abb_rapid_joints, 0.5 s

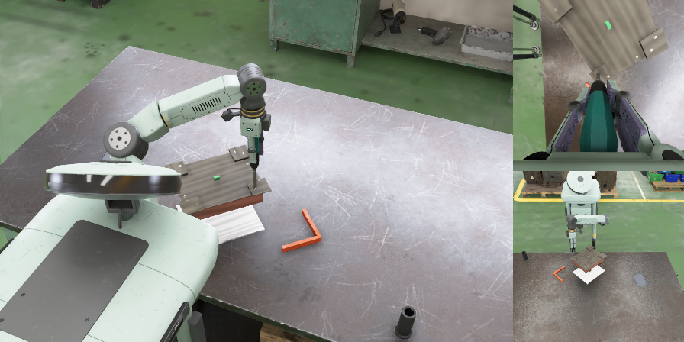R joints -48 118 68 94 59 107 -158, 670 -59 336, 0 -1 -100, 98 19 0, 27. Torso joints 616. Base. Camera -470 -560 1448, 67 29 -69, 39 -92 -1
MoveAbsJ [-48.1,118.3,67.6,94.2,58.5,106.9,-157.5], vmax, fine, tool0;
g_MoveTo 26.7;
Set_torso [616.2];
Set_base [0.0,0.0,0.0];

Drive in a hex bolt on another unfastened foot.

MoveAbsJ [-48.4,117.6,67.5,95.3,58.8,106.7,-158.1], vmax, fine, tool0;
g_MoveTo 0.3;
Set_torso [615.4];
